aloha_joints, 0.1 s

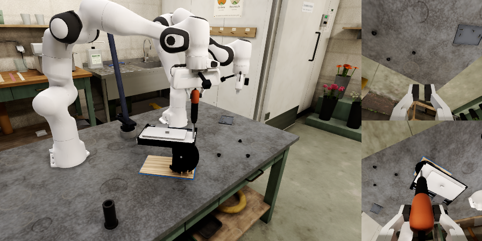R joints 50 12 -11 95 2 73 -121, 540 44 392, 1 0 -100, -34 -94 0, 34. L joints -45 -26 24 148 12 57 4, 434 501 300, 0 0 -100, -57 82 0, 9. Camera 1133 -550 649, -69 60 -41, 65 76 2
[-0.790, -0.452, 0.413, 2.583, 0.215, 0.988, 0.078, 0.11, 0.874, 0.210, -0.191, 1.650, 0.031, 1.272, -2.111, 0.43]

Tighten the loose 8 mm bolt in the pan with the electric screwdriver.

[-0.790, -0.452, 0.413, 2.582, 0.214, 0.989, 0.079, 0.12, 0.872, 0.213, -0.190, 1.645, 0.036, 1.279, -2.114, 0.30]
